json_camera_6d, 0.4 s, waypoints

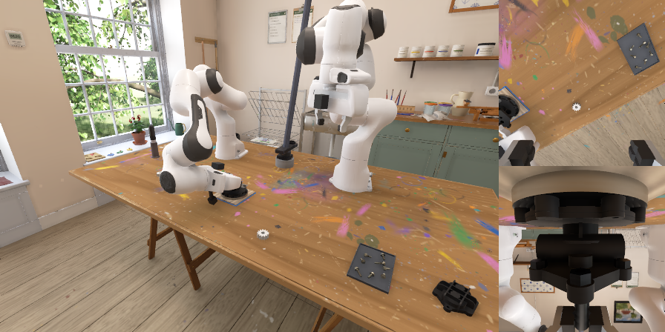R -88 37 952, 56 -4 82, -81 -22 54, 11. L 230 -119 678, 0 93 37, 36 34 -87, 80. Camera 1252, 0 -93 -37
{"right": {"position": [-0.088, 0.037, 0.952], "rotation": [-0.162, 0.974, 0.161, -0.809, -0.224, 0.543], "gripper": 0.011}, "left": {"position": [0.230, -0.119, 0.678], "rotation": [0.933, -0.131, 0.334, 0.359, 0.345, -0.867], "gripper": 0.080}}

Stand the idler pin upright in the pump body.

{"right": {"position": [-0.088, 0.044, 0.955], "rotation": [-0.153, 0.975, 0.160, -0.810, -0.217, 0.545], "gripper": 0.000}, "left": {"position": [0.230, -0.119, 0.678], "rotation": [0.933, -0.131, 0.334, 0.359, 0.345, -0.867], "gripper": 0.080}}
